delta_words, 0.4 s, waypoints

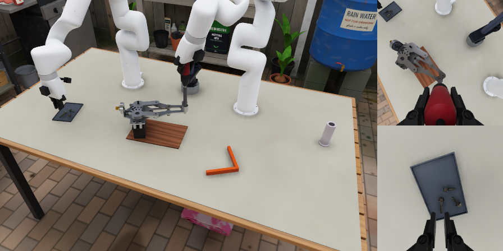R -622 807 1138, 0 100 0, 91 0 -42, 15. L -11 547 1025, -23 93 29, 78 -1 63, 37. Camera 881, 0 64 77, 100 0 0

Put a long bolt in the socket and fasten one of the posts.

R right 0 ccw 1 L down 2 tipaway 0 close 9
